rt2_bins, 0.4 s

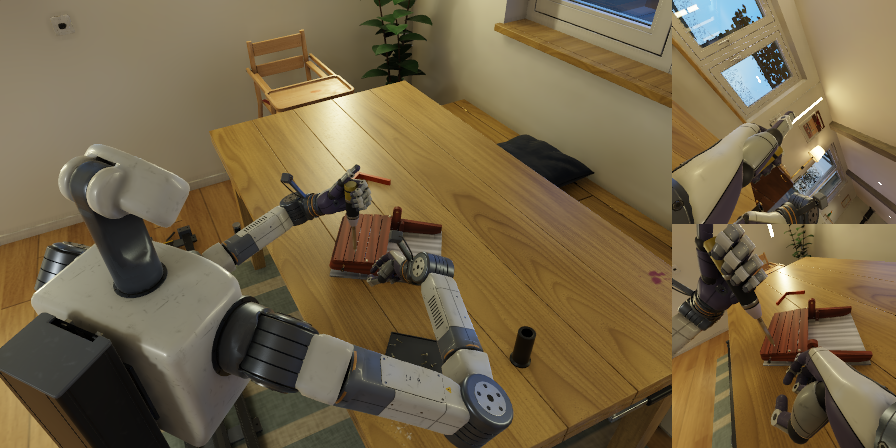R 518 -168 138, -25 73 -63, 97 17 -19, 7, tips 18 31 107, 18 63 107, 7 44 74, -10 41 66, -22 39 60. L 589 -121 314, -53 -81 25, -84 46 -29, 0, tips 68 -94 80, 22 -49 87, 5 -44 82, -11 -42 78, -29 -46 75. Base. Camera -293 -539 1037, 68 38 -63, 43 -90 -7

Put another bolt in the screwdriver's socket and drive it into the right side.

0 143 134 116 74 116 111 236 128 128 128 128 128 128 128 128 128 128 128 128 128 128 128 133 130 112 128 128 128 255 128 128 128 128 128 128 128 128 128 128 128 128 128 128 128 128 128 128
